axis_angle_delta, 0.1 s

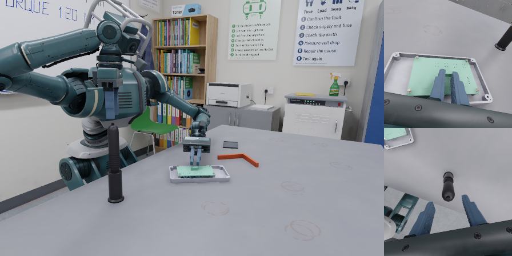R 329 -328 264, -1 0 -100, 58 -81 -1, 52. L 434 -24 47, 36 -83 -44, -92 -40 0, 12. Base. Camera 856 -839 379, -46 86 -22, 88 48 2

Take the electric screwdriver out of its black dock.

right position: 0.0 0.0 -0.6; rotation: -0.37 0.66 -0.65 0.1
base: 0.0 0.0 0.0
